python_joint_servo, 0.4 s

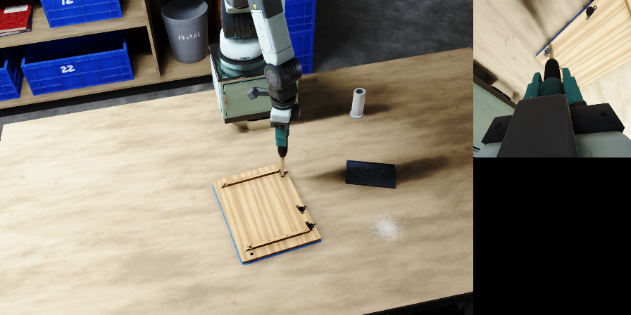R joints 7 26 17 135 -21 21 -37, 332 14 181, 0 0 -100, 90 -43 0, 36. Camera 1352 -247 1173, -70 9 -71, 18 98 -6
arm.servo_j([0.120, 0.450, 0.291, 2.356, -0.362, 0.369, -0.648])
arm.gripper.move(0.036)

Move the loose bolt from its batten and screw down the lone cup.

arm.servo_j([0.113, 0.458, 0.285, 2.357, -0.367, 0.362, -0.642])
arm.gripper.move(0.000)
